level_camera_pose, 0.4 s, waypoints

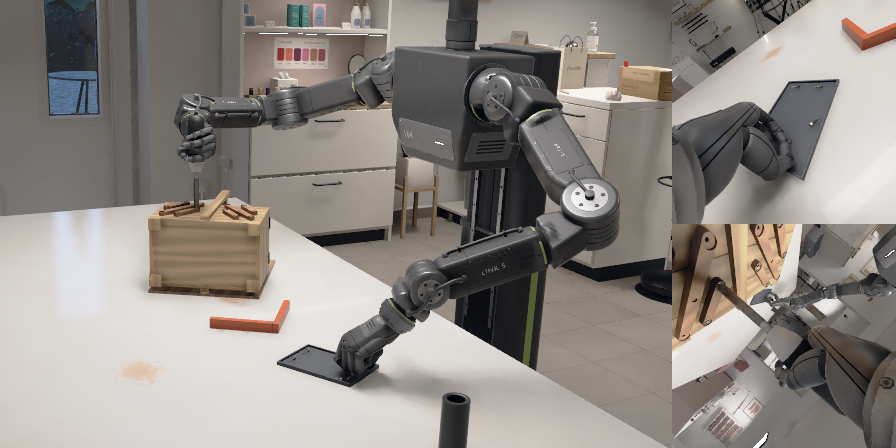R -295 334 1745, -40 17 -90, 91 18 -37, 0, tips 13 39 102, 17 47 104, 5 28 97, -11 39 103, -23 39 91. L 58 623 1360, -7 97 21, 95 0 32, 0, tips 15 -34 89, 16 -45 90, 6 -37 56, -9 -35 49, -18 -34 44. Base. Camera 622, 1 26 97, 100 -4 0
R426584686460517410591518463000t500500500i500500500m500500500r500500500l500500500 L515656590493597521595500532000t500500500i500500500m500500500r500500500l500500500 B500500500

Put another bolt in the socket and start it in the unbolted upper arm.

R426584686459518410591518462000t497511496i500491497m500498499l500499500 L515653590493597521595500532000t500497499i500502499m500500499l500500501
